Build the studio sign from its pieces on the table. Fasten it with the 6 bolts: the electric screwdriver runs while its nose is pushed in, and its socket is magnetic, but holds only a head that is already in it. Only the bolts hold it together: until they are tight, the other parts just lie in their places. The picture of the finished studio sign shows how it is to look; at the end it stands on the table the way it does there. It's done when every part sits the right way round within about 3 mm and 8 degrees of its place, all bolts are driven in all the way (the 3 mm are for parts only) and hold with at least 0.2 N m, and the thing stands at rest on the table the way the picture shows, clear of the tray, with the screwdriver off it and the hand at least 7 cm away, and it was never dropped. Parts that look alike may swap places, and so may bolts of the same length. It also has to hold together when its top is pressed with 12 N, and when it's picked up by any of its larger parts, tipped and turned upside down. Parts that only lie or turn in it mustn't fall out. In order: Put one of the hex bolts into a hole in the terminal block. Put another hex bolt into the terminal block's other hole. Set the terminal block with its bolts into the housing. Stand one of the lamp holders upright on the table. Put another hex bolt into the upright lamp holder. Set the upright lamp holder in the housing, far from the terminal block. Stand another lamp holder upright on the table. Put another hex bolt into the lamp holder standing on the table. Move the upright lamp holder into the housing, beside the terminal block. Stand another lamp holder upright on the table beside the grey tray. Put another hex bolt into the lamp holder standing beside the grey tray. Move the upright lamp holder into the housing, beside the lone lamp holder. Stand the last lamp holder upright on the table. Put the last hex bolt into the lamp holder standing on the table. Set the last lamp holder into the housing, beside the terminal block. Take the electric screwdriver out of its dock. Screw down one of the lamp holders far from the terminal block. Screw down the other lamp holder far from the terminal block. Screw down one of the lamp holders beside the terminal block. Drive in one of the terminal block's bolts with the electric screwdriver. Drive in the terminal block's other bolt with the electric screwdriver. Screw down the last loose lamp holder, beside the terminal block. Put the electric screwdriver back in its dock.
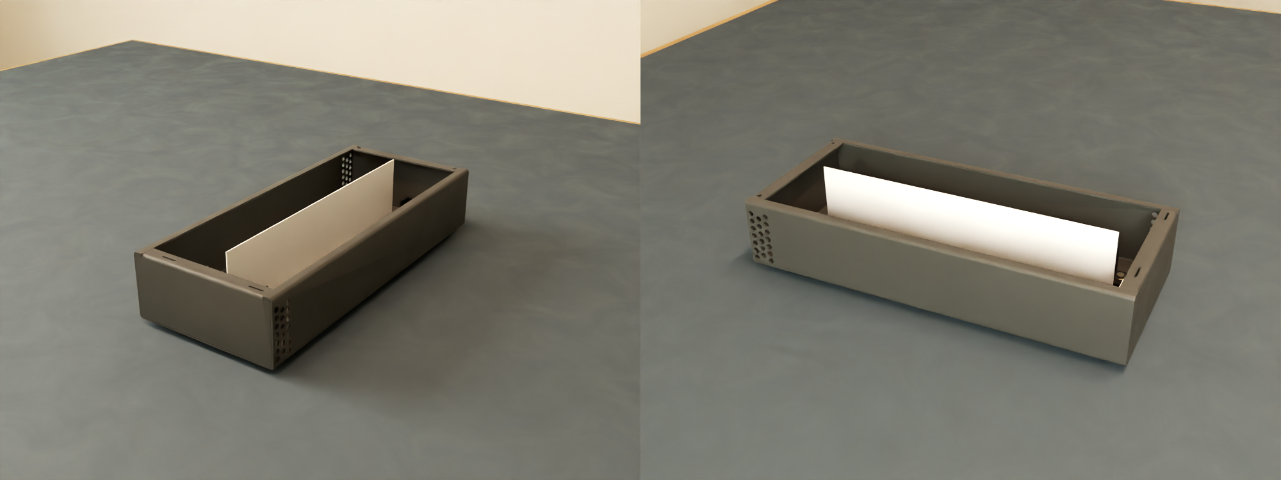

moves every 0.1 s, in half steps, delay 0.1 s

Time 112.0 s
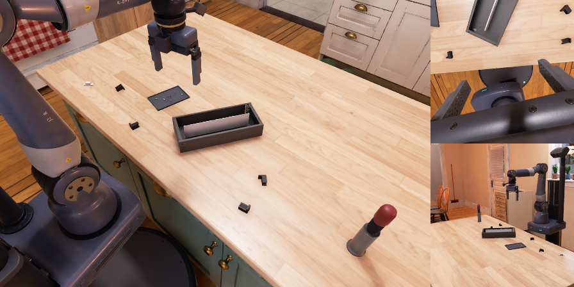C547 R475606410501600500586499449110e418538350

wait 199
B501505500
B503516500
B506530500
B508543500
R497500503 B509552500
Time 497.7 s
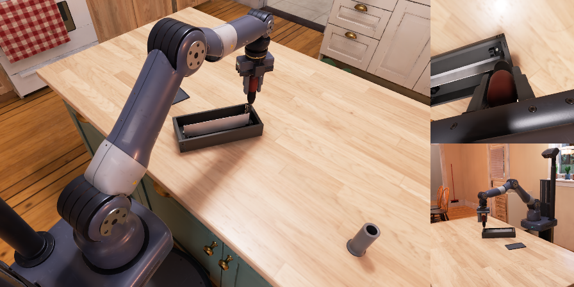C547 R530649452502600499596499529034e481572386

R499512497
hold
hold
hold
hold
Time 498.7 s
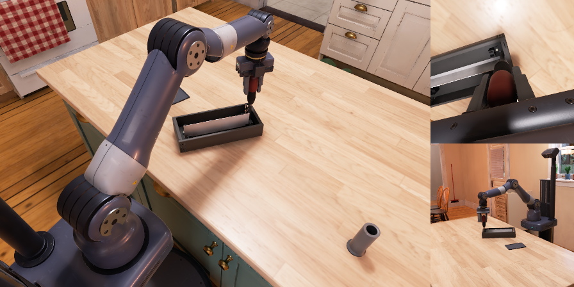C547 R530649452502600499596499529034e481572386

hold
hold
hold
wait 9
R499502497
R497492497
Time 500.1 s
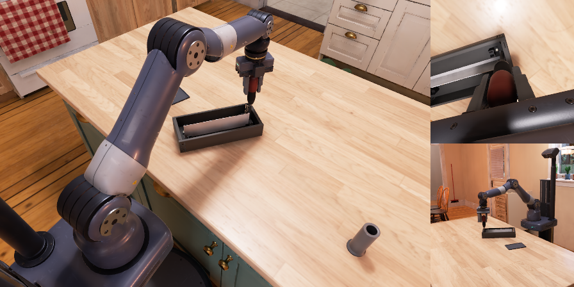C547 R530649452502600499596499529034e481572386

R497484497
R497478497
R499468493
R501472487
R503482477
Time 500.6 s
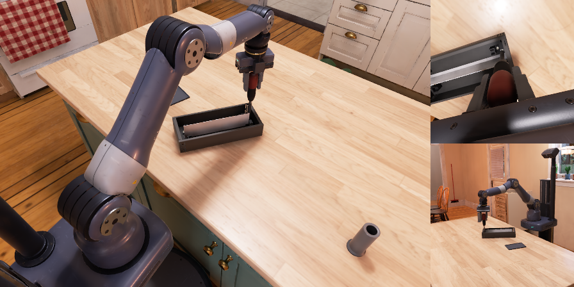C547 R530645452502600499596499529034e481570385

R506490470
R509500469
R508506473
R505506483
R503504493
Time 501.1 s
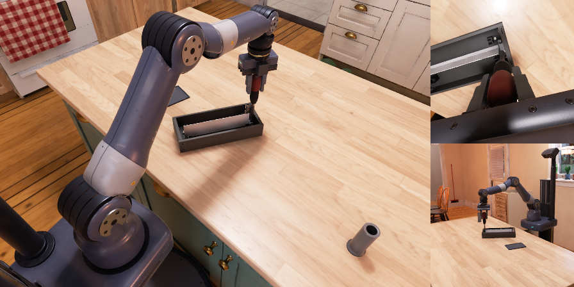C547 R532644445502600499596499529034e480566381

R502504496
hold
hold
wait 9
R500500500
R501504503
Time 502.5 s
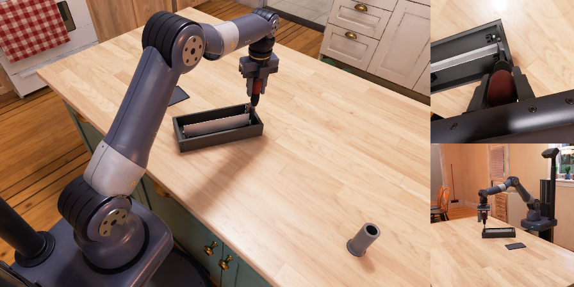C547 R532645444502600499596499529034e481566380

R501504503
R499502502
R498502499
R497502497
R499502497
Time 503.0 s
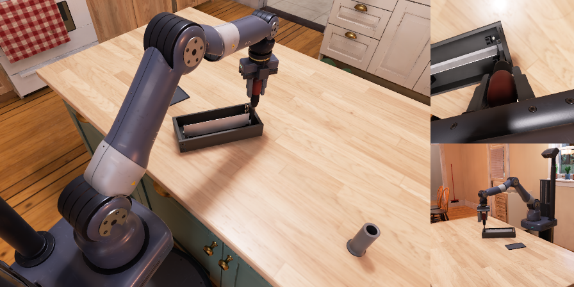C547 R533647445502600499596499529034e481567381

R501496498
hold
R499496497
hold
hold
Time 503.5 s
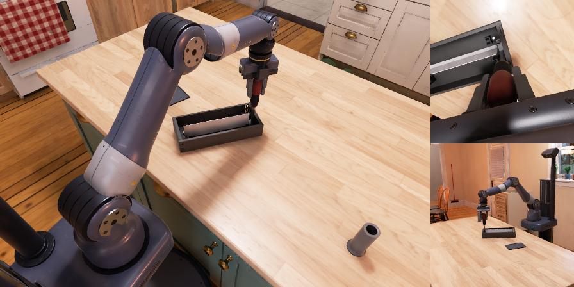C547 R533647445502600499596499529034e481567381

hold
R498498499
R499504497
R499508497
R499512497
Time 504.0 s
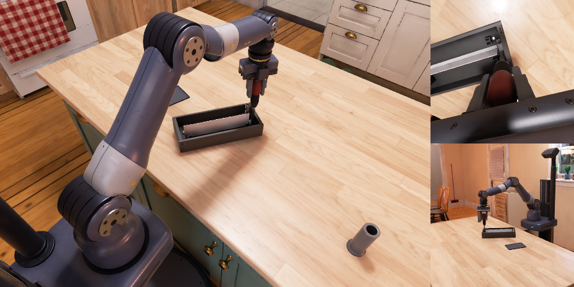C547 R532647445502600499596499529034e481567381

R498510499
hold
R499508497
R501510498
hold
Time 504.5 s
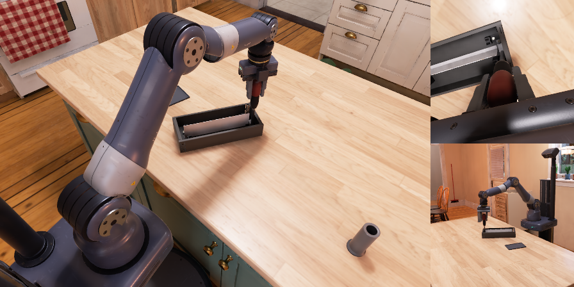C547 R533648445502600499596498529034e481567381

hold
hold
hold
hold
hold
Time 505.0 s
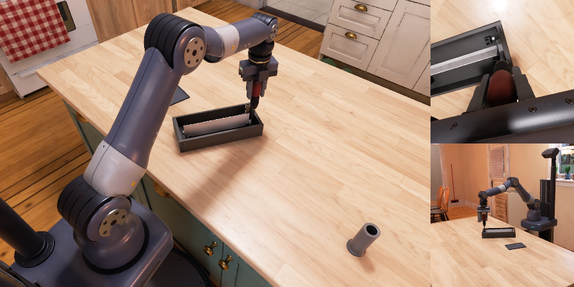C547 R533648445502600499596499529034e481568382

R499508497
hold
R498510499
hold
hold
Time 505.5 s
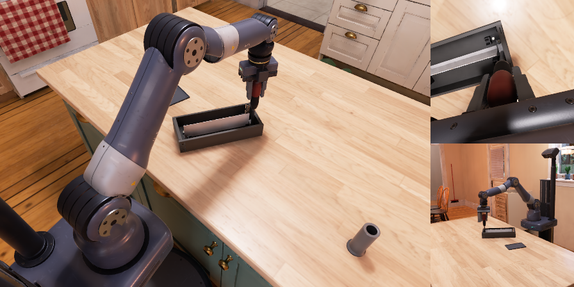C547 R533649445502600499596498529034e481567382

R499510497
hold
R499510497
hold
R499512497
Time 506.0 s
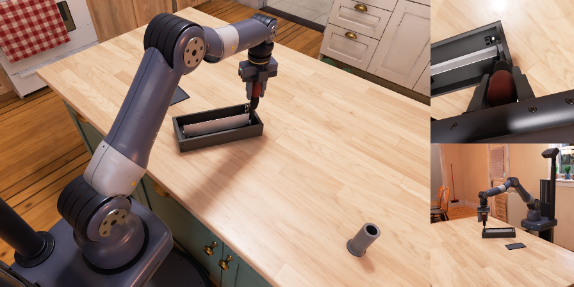C547 R533649445502600499596498529034e481567382

hold
hold
hold
hold
hold
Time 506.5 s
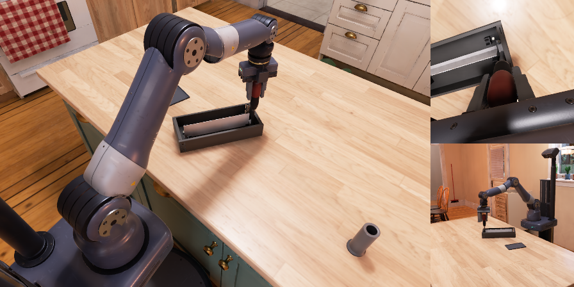C547 R533649445502600499596498529034e481568382

hold
R498512499
hold
hold
hold
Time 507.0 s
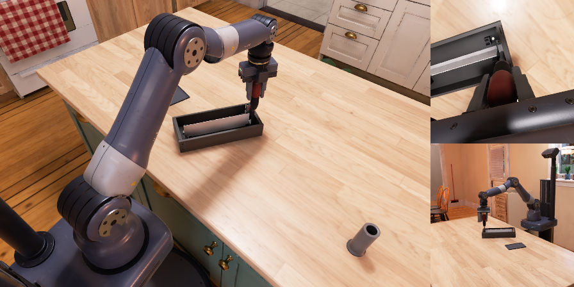C547 R533649445502600499596498529034e481568382

hold
hold
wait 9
R498506499
R500496500
R498486499
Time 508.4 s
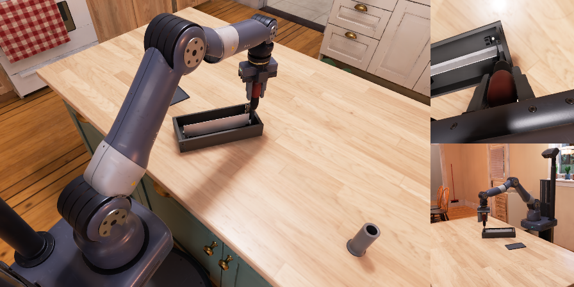C547 R533649445502600499596498529034e481568382

R498482499
R497472497
R496468494
R498478488
R499488482
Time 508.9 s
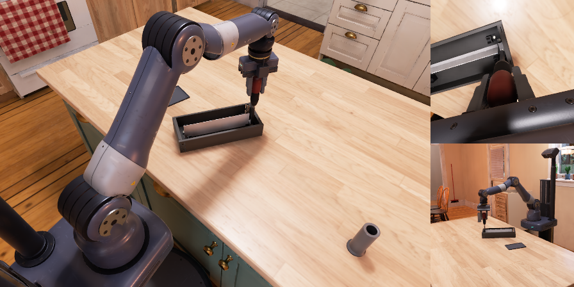C547 R532644445502600499596499529034e480566381

R496496479
R494502478
R496508483
R498506490
R500502496
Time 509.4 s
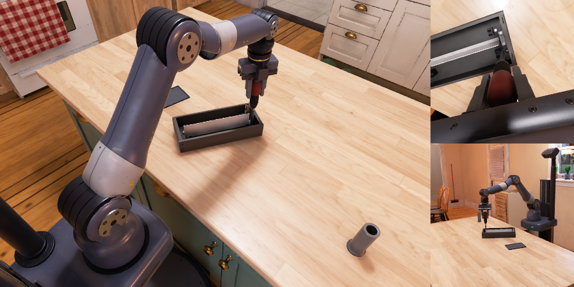C547 R531644440502600499596499529034e479563377

hold
hold
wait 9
R498500499
R497502501
R497502501
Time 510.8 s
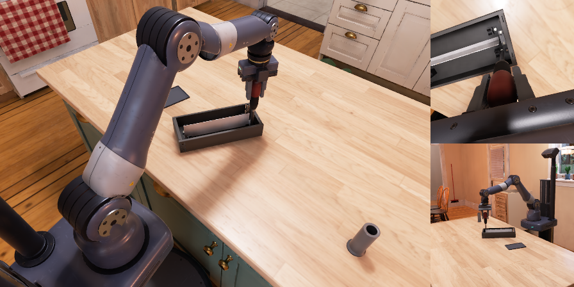C547 R531645440502600499596499529034e479563377

R498502499
R501502498
R501502498
R498502499
R498504499
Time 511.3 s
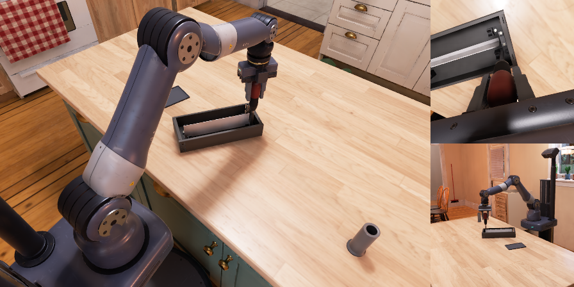C547 R531647440502600499596499529034e480564378

R499504497
R501502498
R498496499
hold
hold
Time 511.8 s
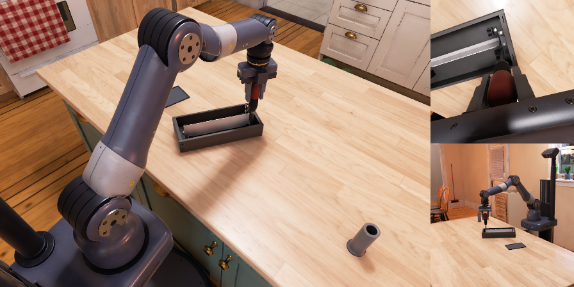C547 R531647440502600498596499529034e480564378

hold
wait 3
R499500497
R499506497502500501500
R498510499
R500510500
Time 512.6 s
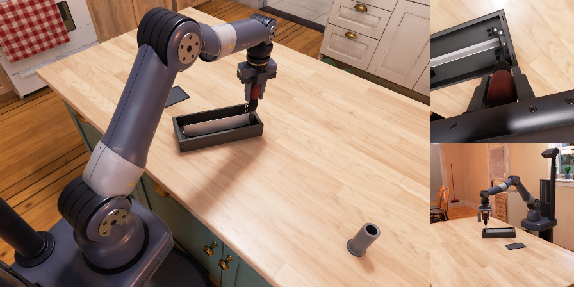C547 R531647440502600499596499529034e480564378

R500508500
R498508499
R498510499
R498510499
R500510500
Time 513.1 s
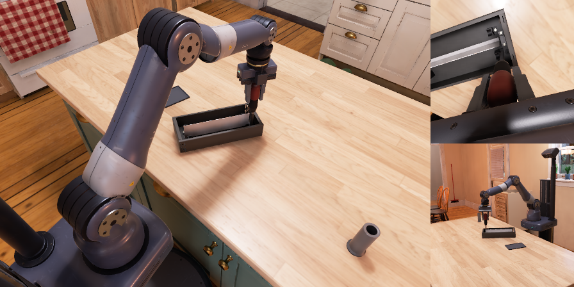C547 R531648440502600498596499529034e480564378

hold
hold
hold
hold
hold
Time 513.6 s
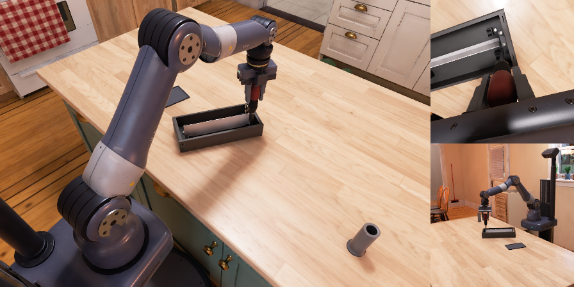C547 R531648440502600498596499529034e480564378

R498510499
hold
R498510499
hold
R500510500
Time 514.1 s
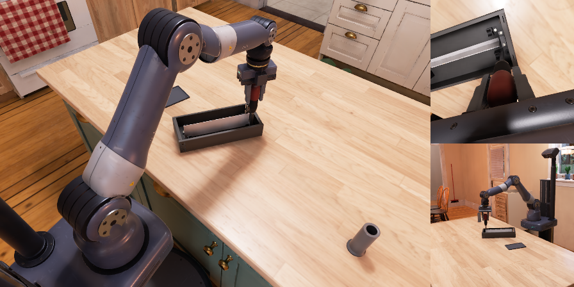C547 R531649440502600498596499529034e480564378

R500512500
hold
hold
hold
hold
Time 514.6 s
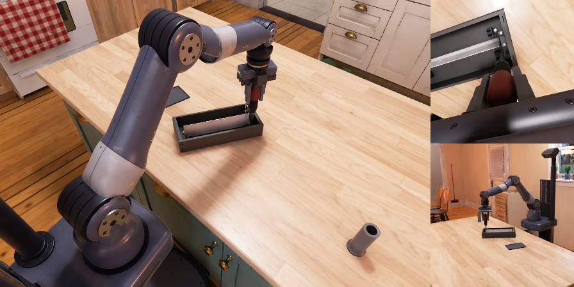C547 R531649440502600498596499529034e480564379

R498512499
hold
hold
hold
hold
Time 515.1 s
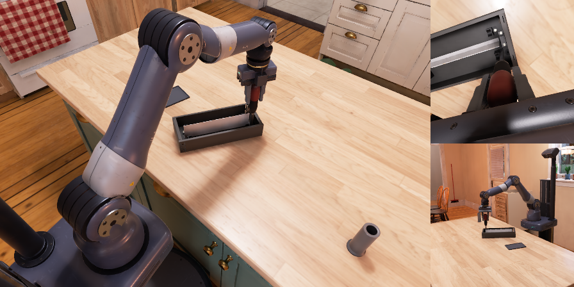C547 R531649440502600498596499529034e480564379

R498512499
hold
hold
R500512500
hold
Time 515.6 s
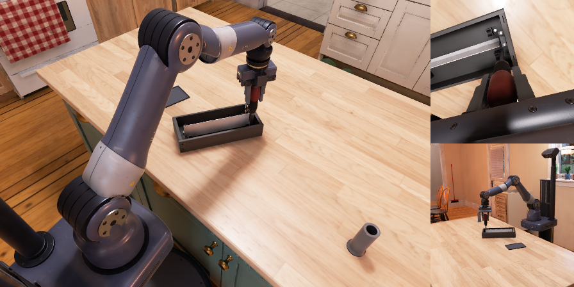C547 R531649440502600499596499529034e480564379

hold
hold
hold
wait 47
R498510499
R497502501
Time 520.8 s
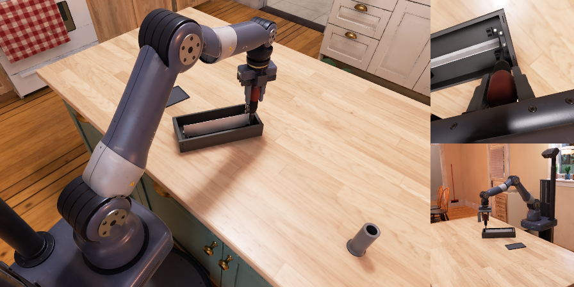C547 R531649440502600498596499529034e480564379

R497492501
R497480501
R497468501
R498444499
R502434490501502503500
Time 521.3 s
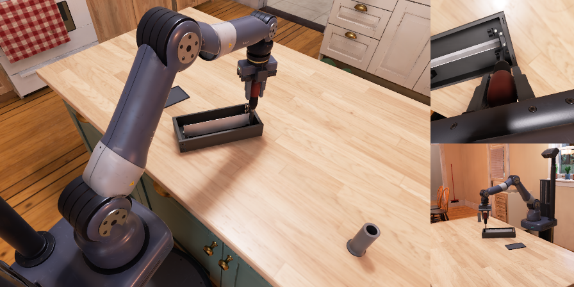C547 R531644441502600499596498529034e479563378

R510430476499504502500
R522434464500508500500
R530442450500512500500
R539454436500514500500
R545462421500518500500
